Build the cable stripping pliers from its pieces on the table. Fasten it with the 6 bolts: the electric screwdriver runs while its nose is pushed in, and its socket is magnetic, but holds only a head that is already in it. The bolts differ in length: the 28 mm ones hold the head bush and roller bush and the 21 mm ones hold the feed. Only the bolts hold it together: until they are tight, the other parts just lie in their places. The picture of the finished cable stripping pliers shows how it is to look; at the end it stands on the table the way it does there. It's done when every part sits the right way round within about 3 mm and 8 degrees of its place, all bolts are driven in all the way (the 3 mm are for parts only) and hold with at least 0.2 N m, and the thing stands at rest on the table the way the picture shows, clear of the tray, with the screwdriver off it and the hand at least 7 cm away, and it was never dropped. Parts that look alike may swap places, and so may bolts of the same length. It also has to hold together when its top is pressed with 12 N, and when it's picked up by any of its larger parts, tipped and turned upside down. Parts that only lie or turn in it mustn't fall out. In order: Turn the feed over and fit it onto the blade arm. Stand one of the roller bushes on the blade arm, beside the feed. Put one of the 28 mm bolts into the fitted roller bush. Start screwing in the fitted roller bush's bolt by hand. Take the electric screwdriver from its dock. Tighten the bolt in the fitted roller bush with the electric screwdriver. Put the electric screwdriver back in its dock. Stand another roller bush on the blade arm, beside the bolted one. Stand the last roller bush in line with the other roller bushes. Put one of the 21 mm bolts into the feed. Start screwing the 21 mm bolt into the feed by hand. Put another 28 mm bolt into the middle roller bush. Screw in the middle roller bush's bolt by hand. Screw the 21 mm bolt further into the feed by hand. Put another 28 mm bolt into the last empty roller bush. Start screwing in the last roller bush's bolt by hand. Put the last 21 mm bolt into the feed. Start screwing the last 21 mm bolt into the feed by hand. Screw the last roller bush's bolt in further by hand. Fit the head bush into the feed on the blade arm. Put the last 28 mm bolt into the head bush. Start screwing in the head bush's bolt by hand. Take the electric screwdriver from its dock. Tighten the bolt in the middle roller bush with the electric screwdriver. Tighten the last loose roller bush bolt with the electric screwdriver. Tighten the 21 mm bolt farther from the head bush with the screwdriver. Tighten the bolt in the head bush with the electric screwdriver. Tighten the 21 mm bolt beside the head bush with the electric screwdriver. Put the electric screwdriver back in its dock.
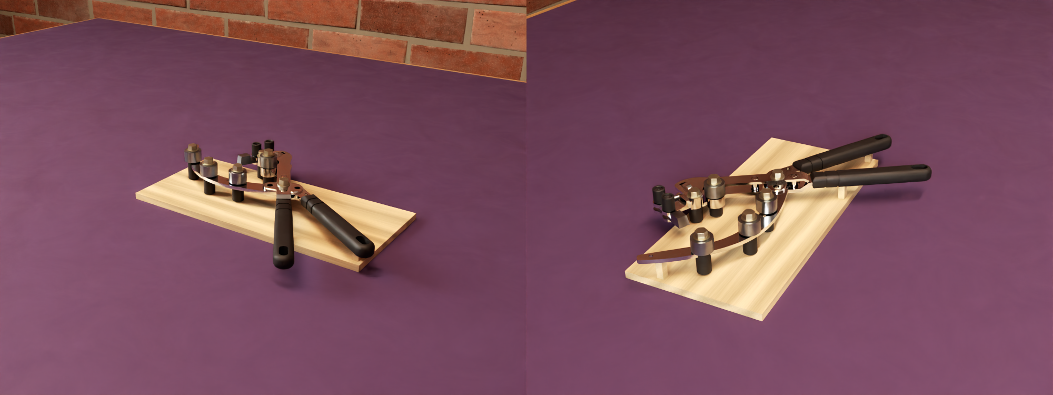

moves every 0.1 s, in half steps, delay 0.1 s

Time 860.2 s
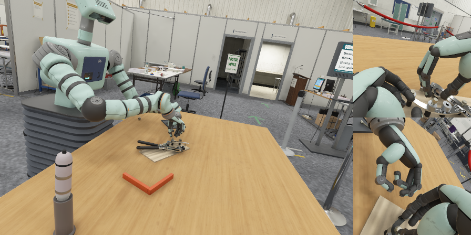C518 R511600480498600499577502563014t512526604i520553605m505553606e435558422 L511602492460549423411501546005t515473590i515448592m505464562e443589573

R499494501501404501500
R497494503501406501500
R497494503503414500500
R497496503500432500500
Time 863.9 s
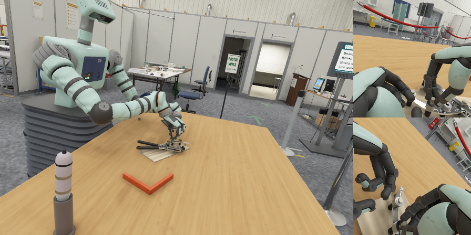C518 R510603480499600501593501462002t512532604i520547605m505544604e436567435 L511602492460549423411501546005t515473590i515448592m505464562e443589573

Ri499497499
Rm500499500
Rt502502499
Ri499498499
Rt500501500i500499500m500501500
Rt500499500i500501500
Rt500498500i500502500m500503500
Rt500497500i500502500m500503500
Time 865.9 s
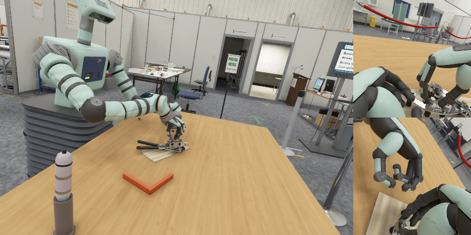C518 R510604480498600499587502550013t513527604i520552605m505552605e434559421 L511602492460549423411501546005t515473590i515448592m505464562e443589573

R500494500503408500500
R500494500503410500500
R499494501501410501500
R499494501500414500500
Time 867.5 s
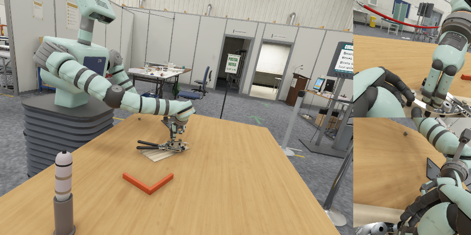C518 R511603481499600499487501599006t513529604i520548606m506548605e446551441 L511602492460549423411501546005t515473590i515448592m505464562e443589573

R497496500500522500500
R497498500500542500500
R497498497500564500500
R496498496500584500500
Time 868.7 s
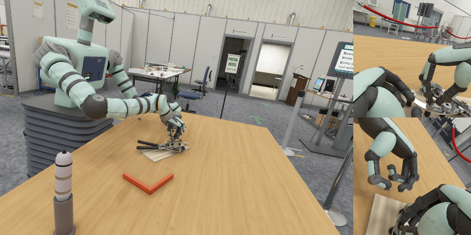C518 R510603480498600501600502509004t512531604i520546605m506548605e436560425 L511602492460549423411501546005t515473590i515448592m505464562e443589573

R499498501499570499500
R499500501497550500500
R499500501497526500500
hold
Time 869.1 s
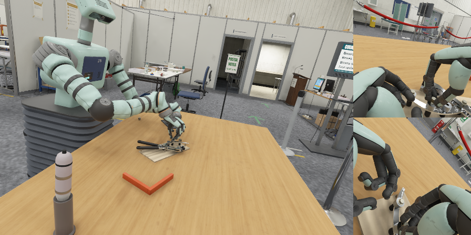C518 R510603480499600502593502463004t512531604i520546605m506547605e438563433 L511602492460549423411501546005t515473590i515448592m505464562e443589573

hold
hold
hold
Rt500501500
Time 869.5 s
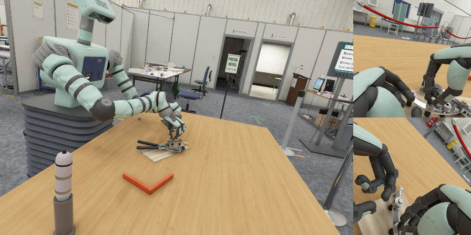C518 R510603480499600501592501462004t512531604i520546605m506547605e438563433 L511602492460549423411501546005t515473590i515448592m505464562e443589573

Rt500499500i500501500m500501500
hold
Rt500498500i500502500m500502500
Rt500498500i500503500m500503500
Rt500497500m500503500
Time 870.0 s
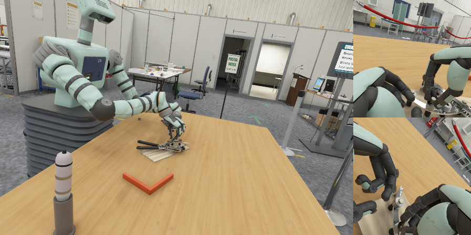C518 R510603480499600501592501462007t512529604i520548605m506548604e438563433 L511602492460549423411501546005t515473590i515448592m505464562e443589573

Rt500498500i500502500
Rt500499500i500503500
R497496500500490500500m500501501
R496496499500470500500
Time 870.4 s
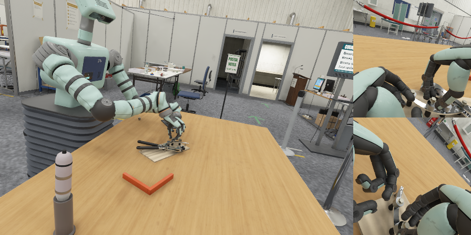C518 R510603480499600501593501463012t512527604i520551605m506551604e438563433 L511602492460549423411501546005t515473590i515448592m505464562e443589573

R497496497500446500500
R499496499501424501500t501500500
R499496499501412501500
R499496499501410499500
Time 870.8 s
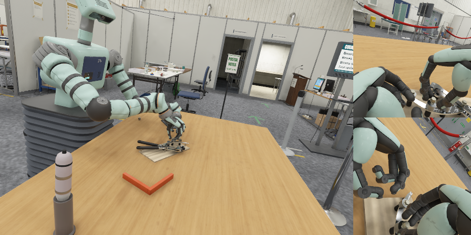C518 R510603480498600500600502509013t512527604i520552605m506552605e435559423 L511602492460549423411501546005t515473590i515448592m505464562e443589573

R499496499501408499500
R500496497503408500500
R500496497501410501500
R500496497501410501500
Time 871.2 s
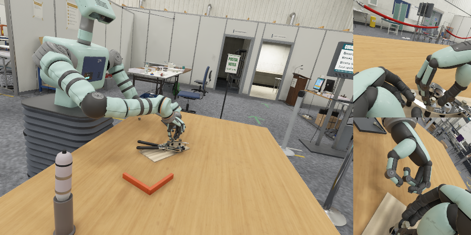C518 R511604480498600499571502571013t513527604i520552605m506552605e436555421 L511602492460549423411501546005t515473590i515448592m505464562e443589573

R500494500503410500500
R499494501503410500500
R497494503500422500500
R496496502499438499500
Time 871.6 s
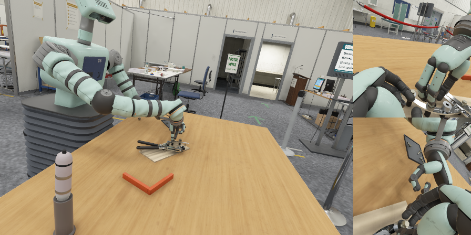C518 R511603480499600500511501599013t513527604i520552605m506552605e444552434 L511602492460549423411501546005t515473590i515448592m505464562e443589573

R496496502499462499500
R496496502499486501500
hold
Ri500499500m500499500
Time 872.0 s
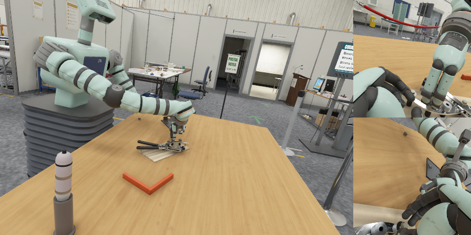C518 R511603481499600499487500599013t513527604i520552605m506552605e447550440 L511602493460549423411501546005t515473590i515448592m505464562e443589573

Rt500504500i500495500m500495500
hold
Ri500496500
Ri500498499m500499499
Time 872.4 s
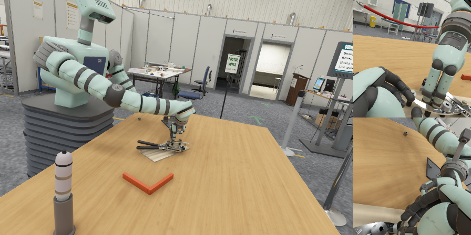C518 R511603481499600499487501599006t513530604i520548606m506548606e447550440 L511602492460549423411501546005t515473590i515448592m505464562e443589573

Rt500503499m500499499
Rt500504499i499498499m500498499
R497498500500512500500
R497498500500530500500
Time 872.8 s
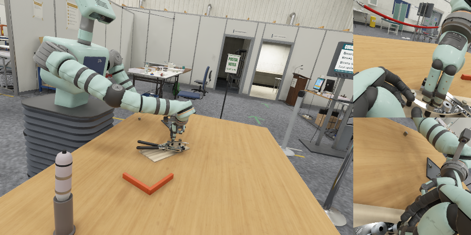C518 R511603481499600499491501600004t513531604i520547605m506547605e446551439 L511602492460549423411501546005t515473590i515448592m505464562e443589573

R496498499500554500500i500498500
R497498497499576499500
R497498497499588499500
R497498500501590499500
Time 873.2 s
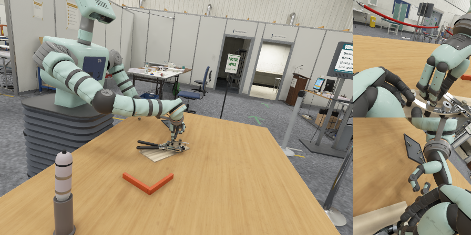C518 R511603480498600498543503590004t513531604i520547605m506547605e439554424 L511602492460549423411501546005t515473590i515448592m505464562e443589573

R496498502501590499500
R496500502501590499500m500498500
R496500502501590499500
R497500503501590499500
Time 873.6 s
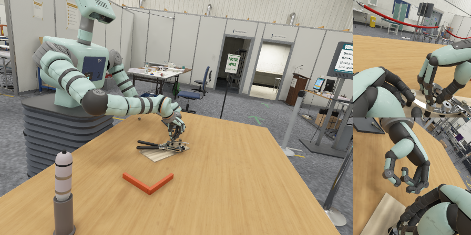C518 R511603480498600500587502550003t513531604i520547605m506546605e436553419 L511602492460549423411501546005t515473590i515448592m505464562e443589573

R497500503500592500500
R497500503500592500500
R497500503499578499500t500504499i499498499
R497500503497560500500
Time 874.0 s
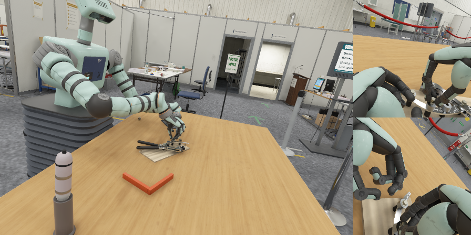C518 R510603480499600502597501478003t513531604i520547605m506545605e438558428 L511602492460549423411501546005t515473590i515448592m505464562e443589573

R499500501497538500500
hold
hold
Ri500499500
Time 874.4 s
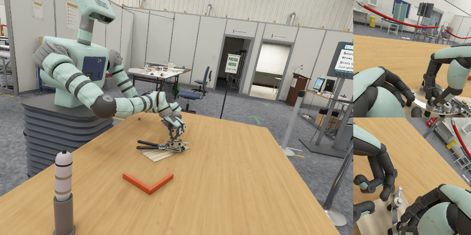C518 R510603480499600501592501462003t512531604i520546605m506545605e439560432 L511602492460549423411501546005t515473590i515448592m505464562e443589573

hold
Rt501503499
Rt500501500
Rt500499500i500501500m500501500
Rt500499500
Rt500498500i500503500m500503500
Rt500497500i500503500m500504500
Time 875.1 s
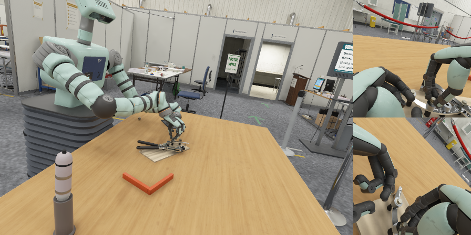C518 R510603480499600501592501462005t512529604i520547605m506546604e439560432 L511602492460549423411501546005t515473590i515448592m505464562e443589573

Rt500497500i500504500
Rm500503501
R497496500500498500500t501500500m500503501
R497496500500484500500
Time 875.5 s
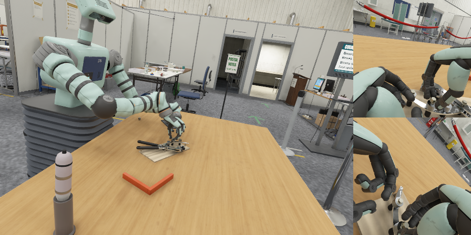C518 R510603480499600501592501462012t512526604i520551605m506550605e439560432 L511602492460549423411501546005t515473590i515448592m505464562e443589573

R497496500500464500500m500502500
R496496499500438500500
R496498499501418501500i500501500
R499498499501412501500
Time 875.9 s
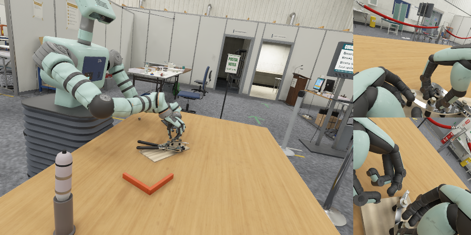C518 R510603480499600500599501489012t513527604i520551605m506552605e438558426 L511602493460549423411501546005t515473590i515448592m505464562e443589573

R499496499501410501500
R499496499503408500500
R500496497503410500500
R500496497500410500500
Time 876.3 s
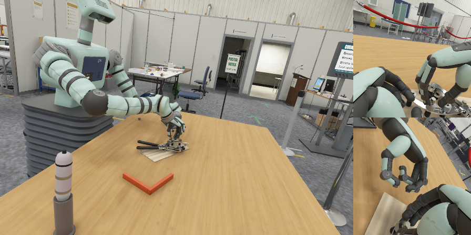C518 R510604480498600499579502562013t513527604i520552605m506552605e437553419 L511602492460549423411501546005t515473590i515448592m505464562e443589573

R500494500501410501500
R500494503503410500500
R499496501503410500500
R499494501500426500500
